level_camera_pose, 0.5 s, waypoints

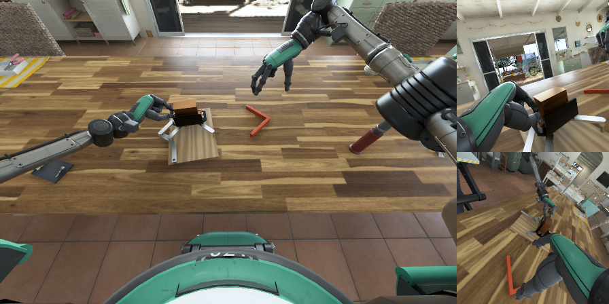R 147 317 461, -1 99 -11, -98 -3 -19, 96, tips 15 -10 124, 23 103 125, 7 104 125, -10 40 66, -21 39 60. L -216 394 431, 54 72 43, -5 54 -84, 0, tips 16 -36 124, 16 -57 126, 7 -45 63, -10 -42 56, -22 -41 51. Base. Head -1 49. Camera 507, 0 84 54, 100 0 0
R537579365499599489402497481096t500500500i500500500m500500500r500500500l500500500 L446598358554572543495554416000t500500500i500500500m500500500r500500500l500500500 B500500500 E500500

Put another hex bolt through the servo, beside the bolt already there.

Rt500499499i500503500r500500499 L446600357554572543495554416000t501490497i502510496l501501501
